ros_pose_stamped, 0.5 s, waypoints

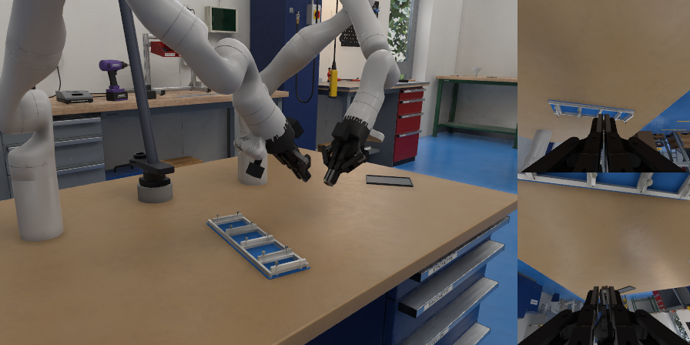R 463 114 158, 0 67 -75, -99 11 10, 14. L 466 226 127, 0 -60 -80, 100 0 -1, 2. Camera 1093 -584 408, -71 65 -26, 67 74 1
right_pose: {position: {x: 0.4628, y: 0.1139, z: 0.1580}, orientation: {x: -0.610, y: 0.708, z: 0.271, w: 0.231}}
right_gripper: {position: 0.0141}
left_pose: {position: {x: 0.4664, y: 0.2264, z: 0.1272}, orientation: {x: 0.669, y: 0.674, z: -0.225, w: 0.220}}
left_gripper: {position: 0.0017}

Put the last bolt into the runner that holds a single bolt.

right_pose: {position: {x: 0.4704, y: 0.1562, z: 0.1428}, orientation: {x: -0.653, y: 0.654, z: 0.271, w: 0.270}}
left_pose: {position: {x: 0.4703, y: 0.2147, z: 0.1290}, orientation: {x: 0.668, y: 0.670, z: -0.229, w: 0.229}}
left_gripper: {position: 0.0000}
